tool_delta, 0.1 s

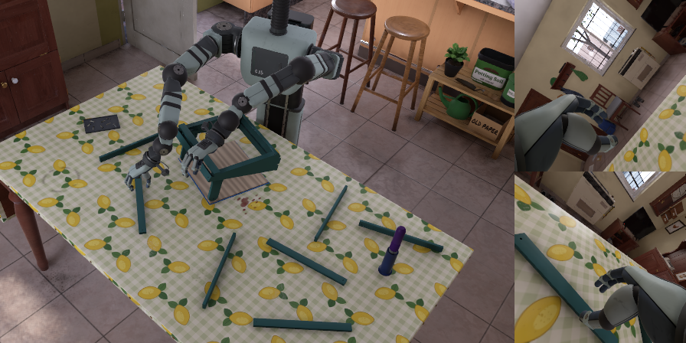R -342 1379 1348, 1 100 1, -97 1 -23, 44, tips 13 11 104, 20 68 105, 5 67 105, -8 34 56. L -132 1126 1174, -24 90 -36, 61 43 67, 30, tips 12 -18 105, 19 -60 106, 5 -61 105, -8 -34 55. Base. Camera 1449, 5 69 73, 100 -7 0

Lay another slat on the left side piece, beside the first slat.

R501501520499500501501t500500500i500500500m500500500r500500500 L500500500500500500499t500499500i500500500m500500500r500500500 B500500500
